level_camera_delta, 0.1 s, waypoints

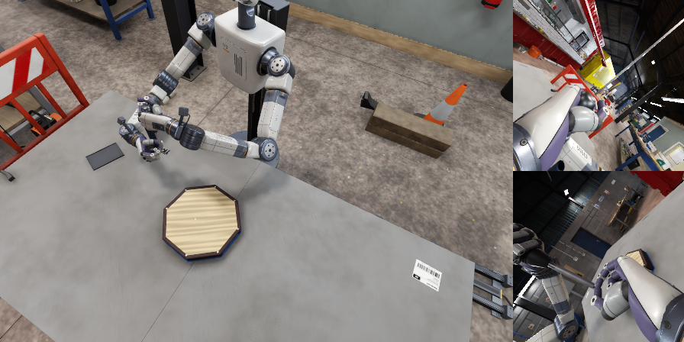R -332 849 638, 98 -19 -7, -7 0 -100, 0, tips 19 39 106, 20 51 108, 7 45 63, -10 43 56, -22 42 51. L -363 652 701, -45 -6 89, 88 15 45, 0, tips 36 -63 103, 19 -36 70, 5 -34 70, -9 -31 65, -21 -29 64. Base. Camera 1048, 4 84 54, 100 -5 0

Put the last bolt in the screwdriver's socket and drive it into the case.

R502499497500511500500t500505498i500496497m500500500r500499501l500499500 L500500501499500500500t499498499i500492486m500489488r498489489l500488484 B500500500
